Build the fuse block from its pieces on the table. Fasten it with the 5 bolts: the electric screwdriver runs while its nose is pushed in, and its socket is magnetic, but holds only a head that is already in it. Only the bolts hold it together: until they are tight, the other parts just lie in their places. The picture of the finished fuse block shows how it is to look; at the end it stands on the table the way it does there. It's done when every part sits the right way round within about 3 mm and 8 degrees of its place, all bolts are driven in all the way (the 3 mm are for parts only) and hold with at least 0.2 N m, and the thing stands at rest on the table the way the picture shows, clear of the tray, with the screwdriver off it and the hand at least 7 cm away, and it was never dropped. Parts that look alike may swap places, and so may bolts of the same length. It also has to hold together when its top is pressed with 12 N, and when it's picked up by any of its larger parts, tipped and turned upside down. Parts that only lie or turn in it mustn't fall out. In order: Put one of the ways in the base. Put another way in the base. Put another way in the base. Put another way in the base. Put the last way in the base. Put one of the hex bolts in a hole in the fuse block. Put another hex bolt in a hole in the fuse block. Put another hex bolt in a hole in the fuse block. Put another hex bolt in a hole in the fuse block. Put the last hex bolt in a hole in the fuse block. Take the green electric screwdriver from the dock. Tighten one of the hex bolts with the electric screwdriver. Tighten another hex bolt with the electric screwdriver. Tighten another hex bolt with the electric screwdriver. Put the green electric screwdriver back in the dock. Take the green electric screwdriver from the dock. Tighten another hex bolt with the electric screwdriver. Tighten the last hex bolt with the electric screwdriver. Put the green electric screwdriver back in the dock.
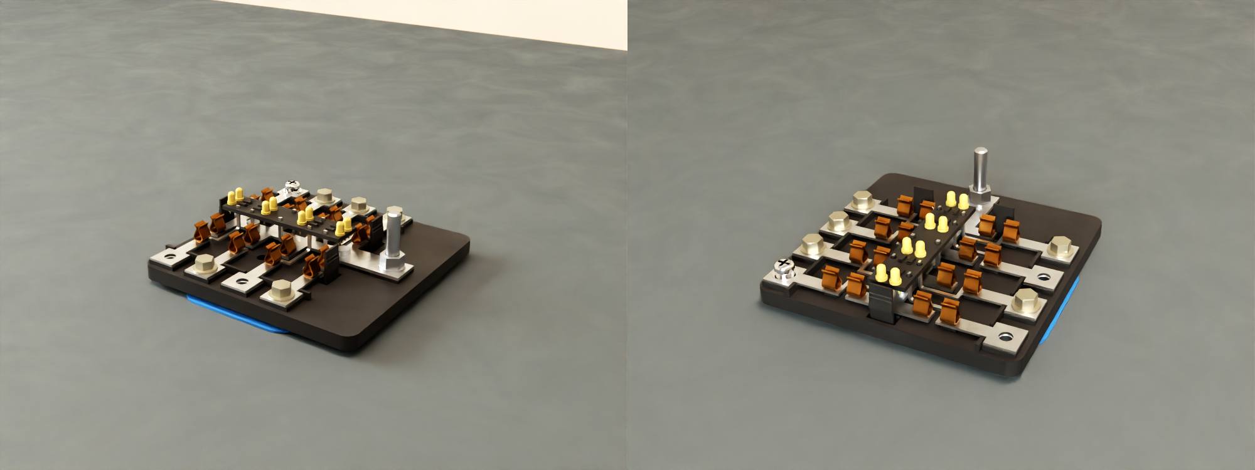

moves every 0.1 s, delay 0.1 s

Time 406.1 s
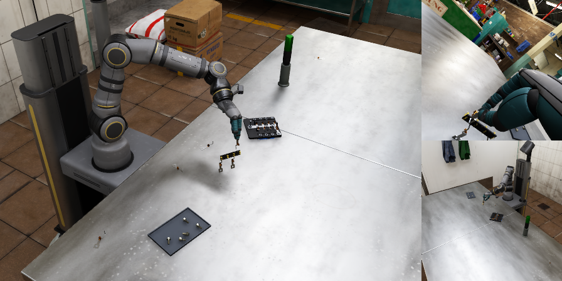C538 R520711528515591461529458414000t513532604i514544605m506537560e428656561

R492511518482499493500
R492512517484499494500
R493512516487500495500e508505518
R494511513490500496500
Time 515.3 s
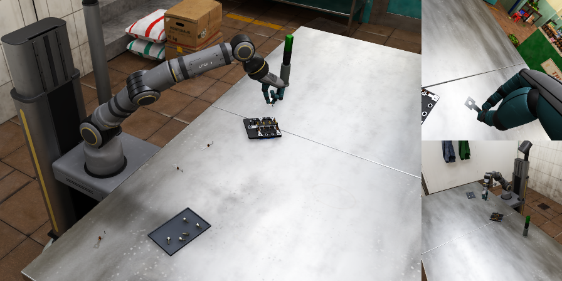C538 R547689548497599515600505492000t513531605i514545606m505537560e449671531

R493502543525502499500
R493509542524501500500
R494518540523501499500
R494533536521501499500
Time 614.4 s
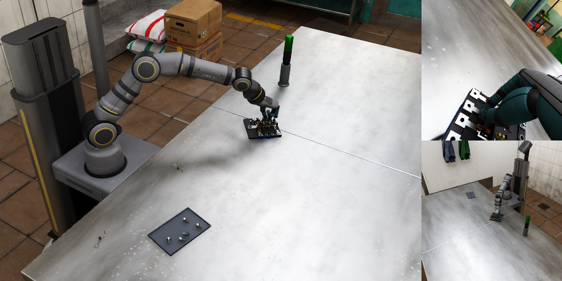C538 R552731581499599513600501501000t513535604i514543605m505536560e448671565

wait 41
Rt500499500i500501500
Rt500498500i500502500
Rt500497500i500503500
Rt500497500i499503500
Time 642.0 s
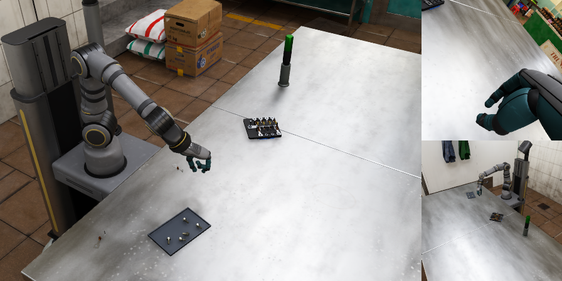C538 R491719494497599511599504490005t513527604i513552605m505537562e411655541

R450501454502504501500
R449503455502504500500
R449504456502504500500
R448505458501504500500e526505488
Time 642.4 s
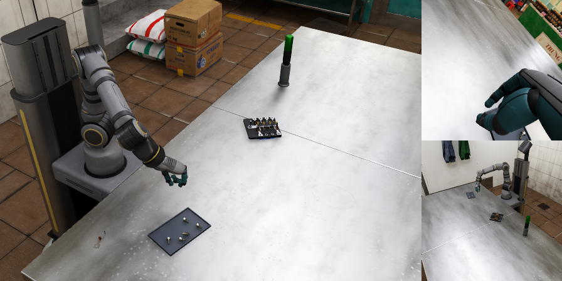C538 R472719477498599514599504486005t513527604i513552605m505537562e414655539

R447506459502504500500
R446506461501504501500
R445507461501504500500
R444508462501503500500
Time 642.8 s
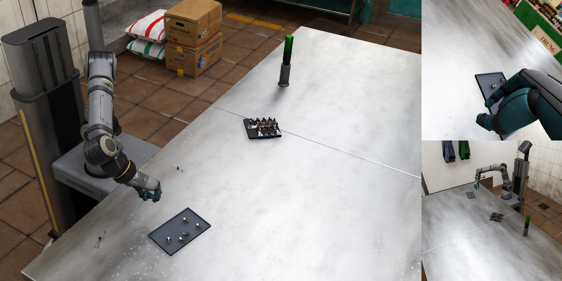C538 R455721463498599516598505481005t513527604i513552605m505537562e423658532

R444509462502503500500
R447509464502503500500
R451509466502503500500
R460510472501503500500
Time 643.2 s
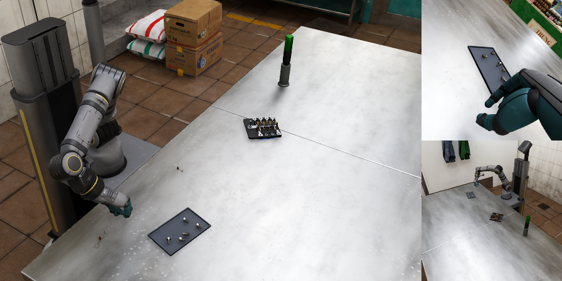C538 R439724452499599517598505478005t513527604i513552605m505537562e427662522

R469511479
R481512487
R490512493500501501500
R497509497
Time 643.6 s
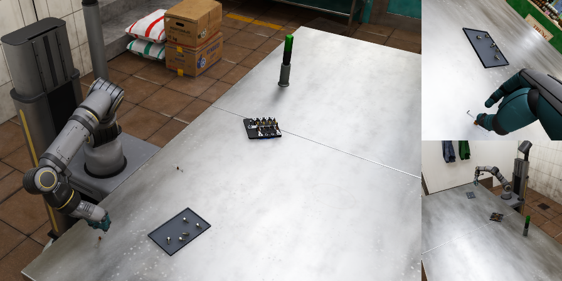C538 R428727445500598518597505476005t513527604i513552605m505537562e426668512

hold
hold
hold
hold
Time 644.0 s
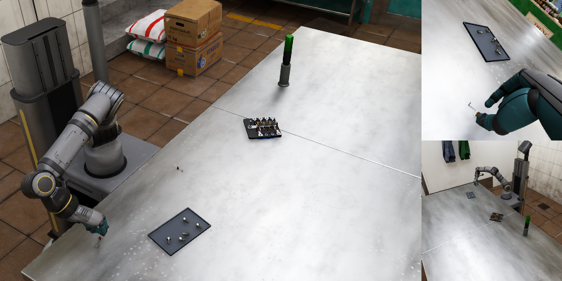C538 R427729444499598518597505476005t513527604i513552605m505537562e426669511

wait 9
R500501500
R500503500
R501505499
R501506499
R501507499
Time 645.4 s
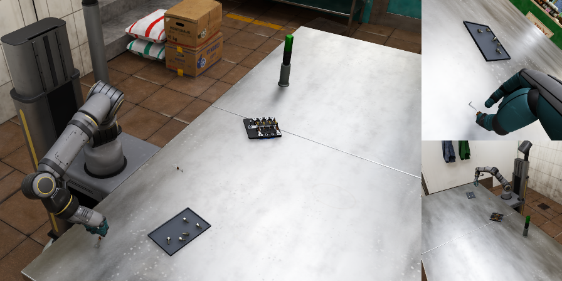C538 R427730444499598518597505475005t513527604i513552605m505537562e427669511

R500507499
R500507499
R501507499
R501506500
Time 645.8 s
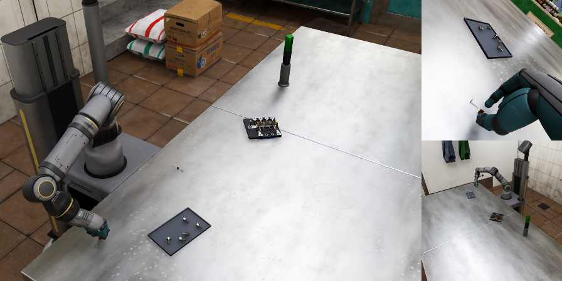C538 R427733443499598518597505476005t513527604i513552605m505537562e427669510

R501505500
R501504500e504503498
R501504499
R500503499
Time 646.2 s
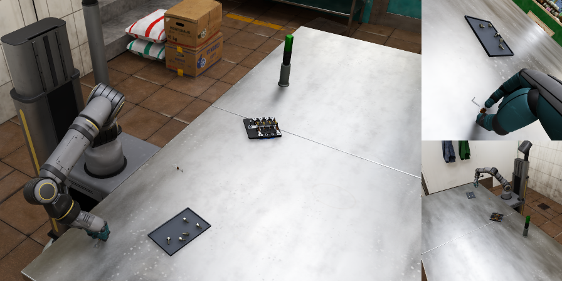C538 R427735443499598519597506475005t513527604i513552605m505537562e428670509

R500502499
R500500500
hold
Ri500501501
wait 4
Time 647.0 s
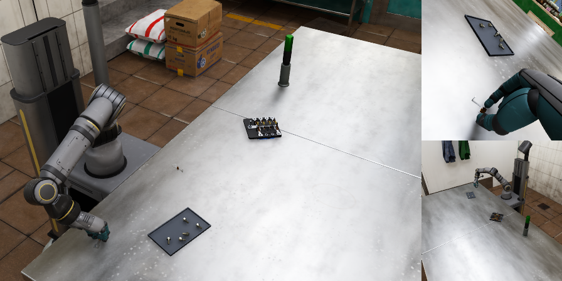C538 R427735443499598518597505475005t513527604i513553605m505537562e428670509

hold
hold
hold
hold
hold
hold
Ri500502500
Ri499502500
hold
R500499500
hold
R501500500
R501501500
R501502500i500499500
R500500500
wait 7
Ri500499499
hold
hold
Ri500501500
hold
hold
hold
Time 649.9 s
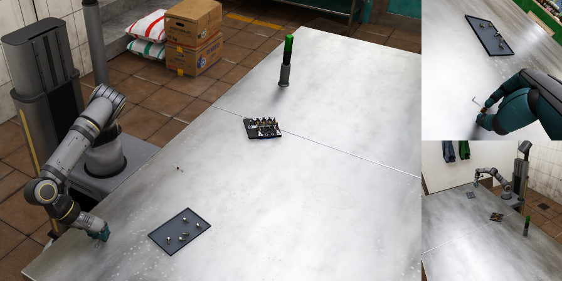C538 R427735443499598518597506475005t513527604i513552605m505537562e428670509

Rt500501501i500499501
Rt500503501i500497501
Rt500504500i500496500
R501500500t500506500i501494500
Rt500506500i501493500
hold
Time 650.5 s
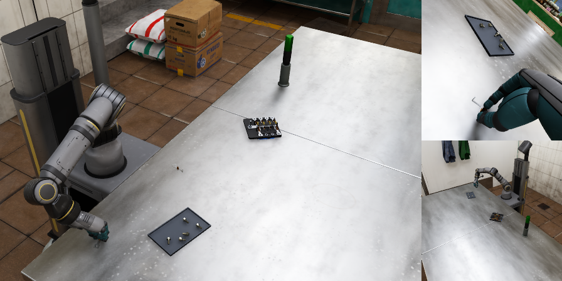C538 R427735443499598518597505475000t513530605i513549606m505536562e428670509

Ri501495499
R500500500t500504498i501495498m500500499
Rm500500498
hold
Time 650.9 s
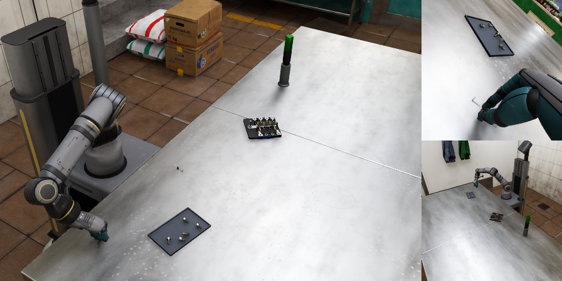C538 R428735443499598518597505476000t513532605i514546606m505537562e428670509

Rm500500498
Rm500500498
hold
hold
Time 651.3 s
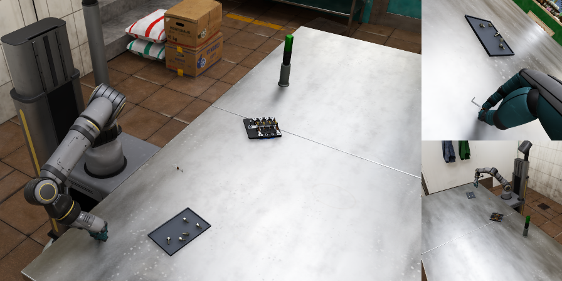C538 R428735444499598518597506475000t513532604i514546606m505537559e428670509

hold
Ri500497499
R500494500t501503499
R501486501
R504476504501500501500
R510469509501499503500
